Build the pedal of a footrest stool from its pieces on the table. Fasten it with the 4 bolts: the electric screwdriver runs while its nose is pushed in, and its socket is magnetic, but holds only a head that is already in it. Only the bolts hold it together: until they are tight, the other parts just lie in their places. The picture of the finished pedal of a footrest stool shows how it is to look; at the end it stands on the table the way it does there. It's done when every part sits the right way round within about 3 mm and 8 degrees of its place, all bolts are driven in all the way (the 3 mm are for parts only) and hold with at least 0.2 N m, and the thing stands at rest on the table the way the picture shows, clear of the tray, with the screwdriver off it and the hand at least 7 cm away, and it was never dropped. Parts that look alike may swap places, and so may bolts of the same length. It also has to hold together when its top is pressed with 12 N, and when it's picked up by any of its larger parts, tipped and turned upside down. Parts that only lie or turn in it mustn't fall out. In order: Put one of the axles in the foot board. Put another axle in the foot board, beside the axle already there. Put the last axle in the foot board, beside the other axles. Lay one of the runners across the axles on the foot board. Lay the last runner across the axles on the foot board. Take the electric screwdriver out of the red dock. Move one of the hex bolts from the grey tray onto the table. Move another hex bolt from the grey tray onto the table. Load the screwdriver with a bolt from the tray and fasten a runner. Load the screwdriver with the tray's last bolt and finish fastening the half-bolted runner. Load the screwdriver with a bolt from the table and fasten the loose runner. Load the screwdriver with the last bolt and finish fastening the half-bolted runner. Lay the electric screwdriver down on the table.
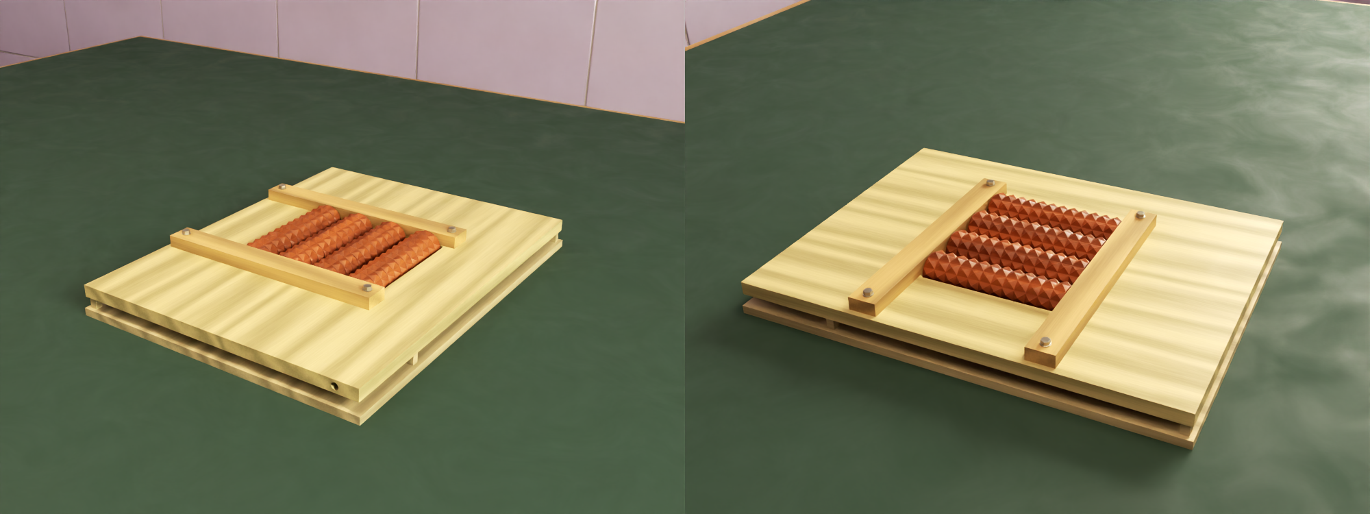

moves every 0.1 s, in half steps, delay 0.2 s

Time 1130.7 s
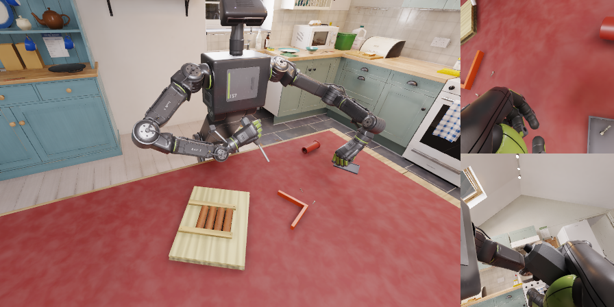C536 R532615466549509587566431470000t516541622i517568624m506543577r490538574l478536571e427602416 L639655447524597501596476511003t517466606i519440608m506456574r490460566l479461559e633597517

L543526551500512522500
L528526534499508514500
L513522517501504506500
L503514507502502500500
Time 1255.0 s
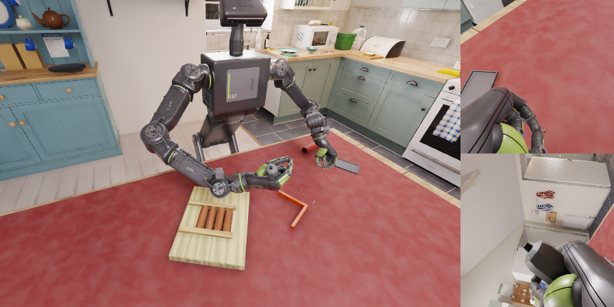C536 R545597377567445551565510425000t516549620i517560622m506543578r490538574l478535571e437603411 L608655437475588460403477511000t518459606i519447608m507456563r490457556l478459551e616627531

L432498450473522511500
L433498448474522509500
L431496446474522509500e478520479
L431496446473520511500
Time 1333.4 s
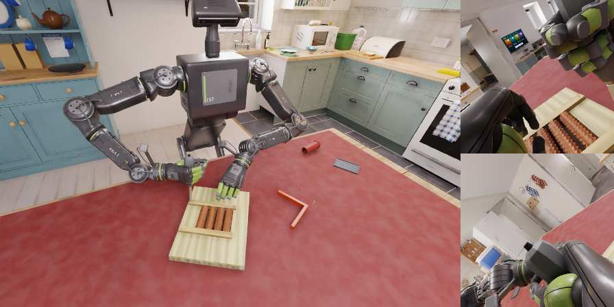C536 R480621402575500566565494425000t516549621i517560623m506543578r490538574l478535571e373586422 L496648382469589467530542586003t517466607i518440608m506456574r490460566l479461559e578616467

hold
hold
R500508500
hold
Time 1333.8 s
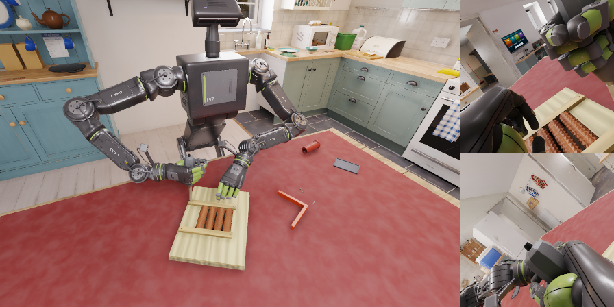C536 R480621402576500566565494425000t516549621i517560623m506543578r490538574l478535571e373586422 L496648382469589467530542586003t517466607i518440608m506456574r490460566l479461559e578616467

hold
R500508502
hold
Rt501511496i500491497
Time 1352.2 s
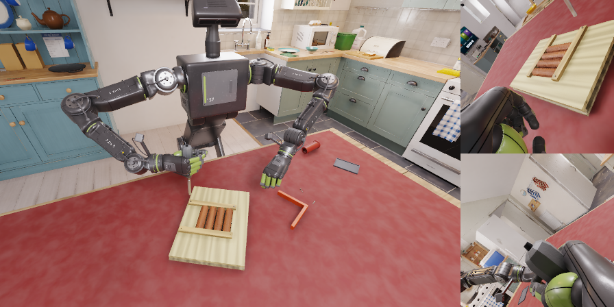C536 R479610402576498565565495424000t515551622i516560624m506543578r490538574l478535571e370584426 L542652403494599485565516574003t517466607i518440608m506456574r490460566l479461559e605575480

L585514525509522496500
L592518529509526496500
L593512525507528495500
L589516524507526493500
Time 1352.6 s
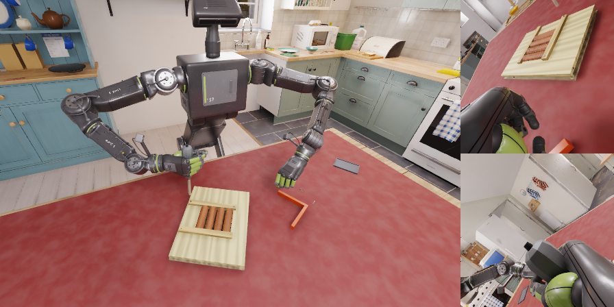C536 R479610402576498565565495424000t515551622i516560624m506543578r490538574l478535571e370584426 L561656408496600492577508564003t517466607i518440608m506456574r490460566l479461559e609580489

L585520523507524493500e498510498
L569524520507520495500
L548526516505514497500
L526524511502508498500
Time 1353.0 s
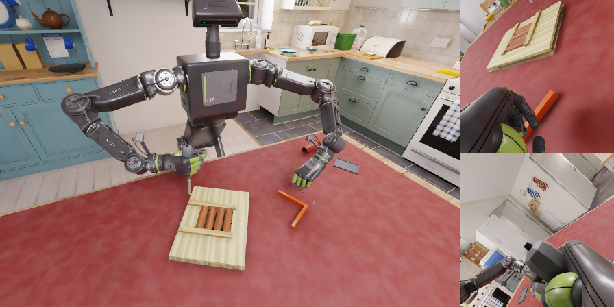C536 R479610402576498565565495424000t515551622i516560624m506543578r490538574l478535571e370584426 L581660413499600498588502548003t517466607i518440608m506456574r490460566l479461559e609585493

L511518506
L504510503500500498500
hold
hold
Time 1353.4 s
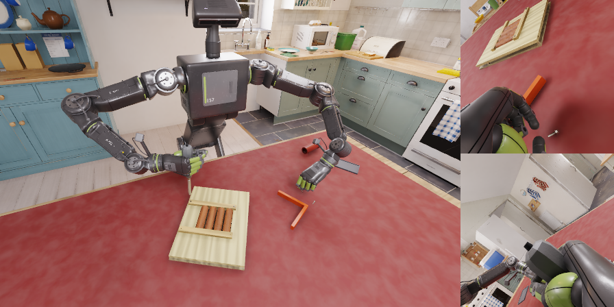C536 R479609402576498565565495424000t515551622i516560624m506543578r490538574l478535571e370584426 L586665415499600500590501543003t517466607i518440608m506456574r490460566l479461559e608588491

hold
hold
hold
hold
hold
L500498502
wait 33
L500500502500502500500
L497504504500506500500
L497506505500510500500
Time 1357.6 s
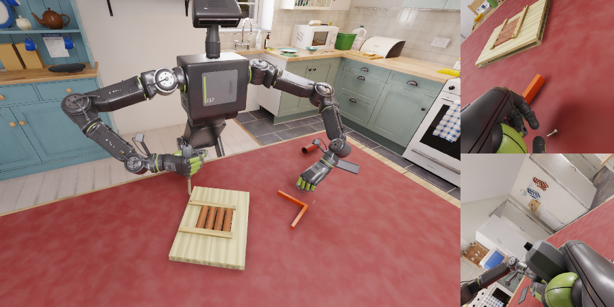C536 R479610402576498565565495424000t515551622i516560624m506543578r490538574l478535571e370584426 L586665415500600500590500544003t517466607i518440608m506456574r490460566l479461559e608588491

L496508507500510500500
L497508505500510500500
L497508504500508500500
L497508505500508500500
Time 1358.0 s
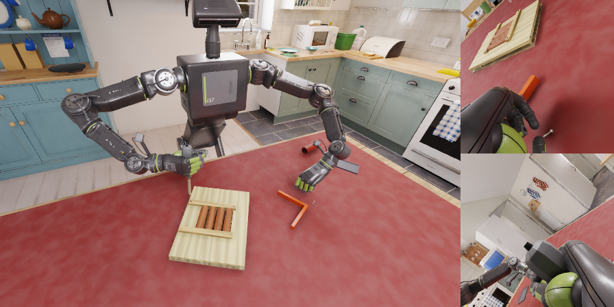C536 R479610402576498565565495424000t515551622i516560624m506543578r490538574l478535571e370584426 L585667416500600500593500537003t517466607i518440608m506456574r490460566l479461559e607589490

L497510505500506500500
L499510504500504500500
L499508504500504500500
L499506504
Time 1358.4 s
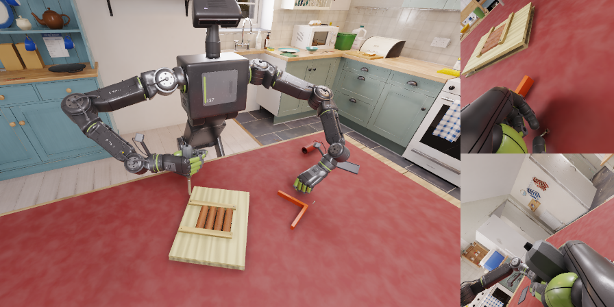C536 R479610402576498565565495424000t515551622i516560624m506543578r490538574l478535571e370584426 L585669416500600500594500533003t517466607i518440608m506456574r490460566l479461559e606591489

L500504502
hold
hold
hold
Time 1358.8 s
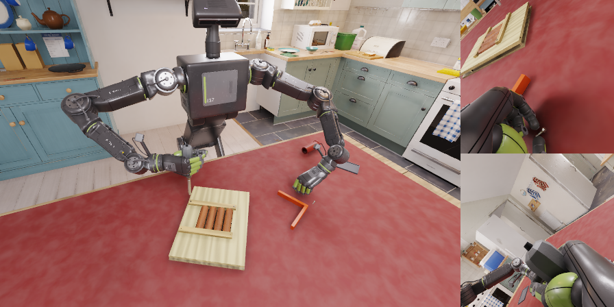C536 R479610402576498565565495424000t515551622i516560624m506543578r490538574l478535571e370584426 L585671416500600500595500531003t517466607i518440608m506456574r490460566l479461559e606592488

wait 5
Lt500499500
hold
L500500502
hold
L500500502
L500500502
L500500502
L502500502
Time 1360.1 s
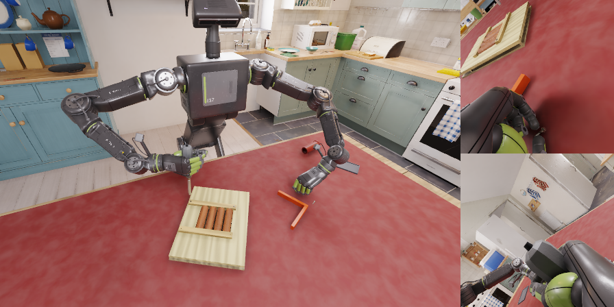C536 R479610402576498565565495424000t515551622i516560624m506543578r490538574l478535571e370584426 L585671416500600500595500531002t518465607i518440608m506456574r490460566l479461559e606592488

L502500502i500502500
L500500502t500499499i500502499
L500502502t500497498i500504498m500500498r500500498l500499498
Lt501496498i501505498m500500497r500500497l501500497
Lm500500497l501500497
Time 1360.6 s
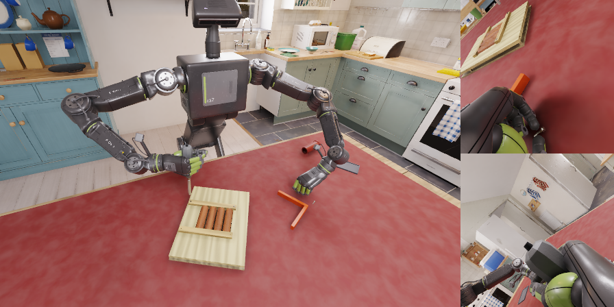C536 R479610402576498565565495424000t515551622i516560624m506543578r490538574l478535571e370584426 L585672416500600500595500531001t518465606i518441608m506456574r490460566l479461559e606592488

Lt500498499m500500497r500500497l501500498
Lt500498499i500502499m500500497r500500497l500500498
Lt500499500i500501500m500500497r500500497l500500498
Lt500498500i500502500m500500497r500500497l500500498
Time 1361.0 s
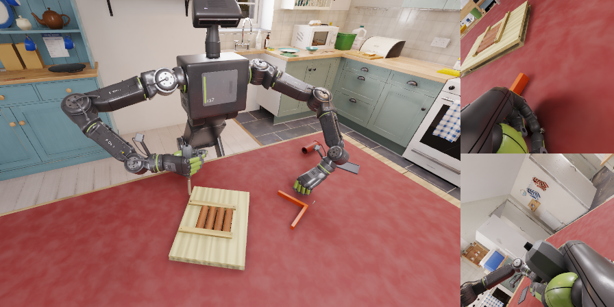C536 R479610402576498565565495424000t515551622i516560624m506543578r490538574l478535571e370584426 L585672416500600500595500531000t518461604i519446606m506456570r490460563l480461556e606593488

Lm500500497r500500497l500499498
Li500502499m500500497l500499498
L502500502t500497499i500503499m500500497r499499498
Lm500499498l500499499
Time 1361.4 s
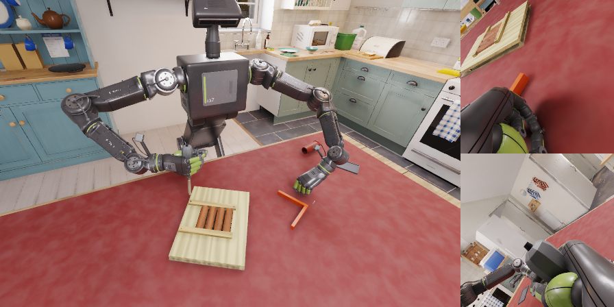C536 R479610402576498565565495424000t515551622i516560624m506543578r490538574l478535571e370584426 L585672416500600500595500531000t518460605i519447607m506456566r491460559l479460553e606593488

L500500502l500499499
Lt500498500i500502499r500498499
Lm500500501r500498500
Ll500500501
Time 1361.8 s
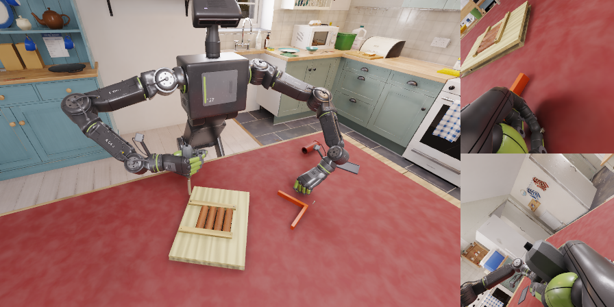C536 R479610402576498565565495424000t515551622i516560624m506543578r490538574l478535571e370584426 L585672416500600500595500531000t518460605i519447607m506455563r490459557l479459552e606593488

Lm500500502r500500501
hold
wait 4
Le456630538
hold
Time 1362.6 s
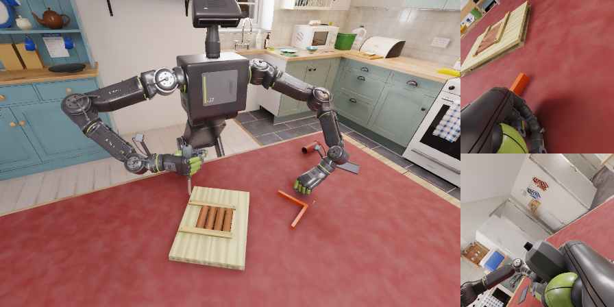C536 R479610402576498565565495424000t515551622i516560624m506543578r490538574l478535571e370584426 L585672416500600500595500531000t518460605i519447607m506455565r490458558l478459552e606593488

Li501503498
Lt500498499i501503499
hold
Li500503499
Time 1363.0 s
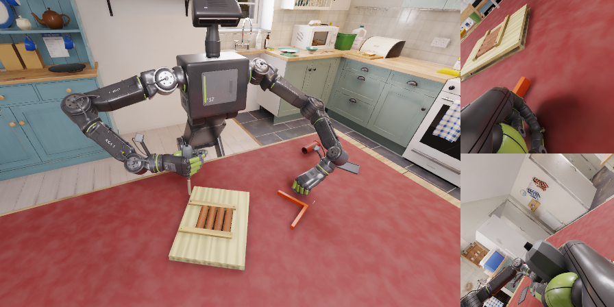C536 R479610401576498565565495424000t515551622i516560624m506543578r490538574l478535571e370584426 L584672416499600500595501530000t518460605i519447607m506455565r490458558l478459552e601608492

hold
hold
L502498502498502500500
hold
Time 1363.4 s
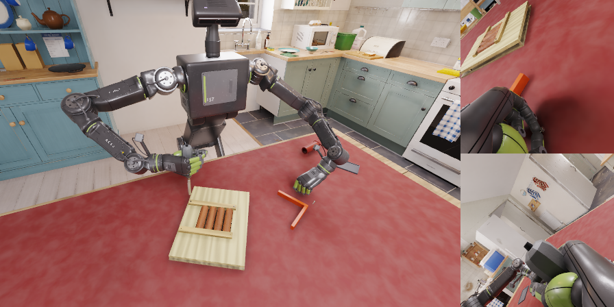C536 R479610402576498565565495424000t515551622i516560624m506543578r490538574l478535571e370584426 L584672416500600501595500531000t518460606i519447607m506455565r490458558l478459552e600609492

hold
hold
hold
hold
